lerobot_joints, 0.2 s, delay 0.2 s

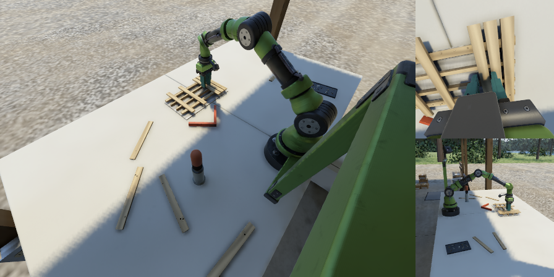R joints 3 54 -16 64 -6 75 -37, 543 -109 802, 0 -1 -100, -3 -100 1, 30. Camera 29 445 1297, 40 -44 -80, -74 -67 0
{"j1.pos": 2.8, "j2.pos": 54.5, "j3.pos": -16.2, "j4.pos": 64.0, "j5.pos": -6.3, "j6.pos": 74.6, "j7.pos": -37.5, "grip.pos": 31}

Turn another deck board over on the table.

{"j1.pos": 1.1, "j2.pos": 53.6, "j3.pos": -16.4, "j4.pos": 63.0, "j5.pos": -7.1, "j6.pos": 76.5, "j7.pos": -36.2, "grip.pos": 31}
